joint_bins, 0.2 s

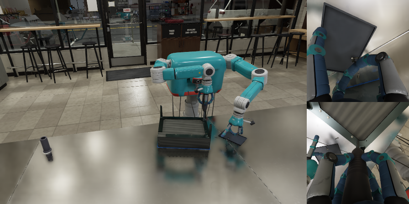R joints 93 38 -68 100 98 -94 -80, 422 -68 219, -1 1 -100, -95 32 1, 25, tips 0 -19 122, 18 0 122, 0 20 122, -19 0 122. L joints 85 29 -87 69 -86 66 70, 550 76 44, 5 -13 -99, 97 25 2, 0, tips 0 5 110, 75 0 122, 0 -6 111, -82 0 119. Torso joints 387. Base. Camera 1484 -544 793, -89 12 -45, 15 99 -3

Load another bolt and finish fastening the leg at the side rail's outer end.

128 128 128 128 128 128 128 21 128 128 128 128 128 128 128 128 128 128 128 128 126 134 131 137 127 123 103 0 128 128 128 128 128 128 128 128 128 128 128 128 128 128 128 128
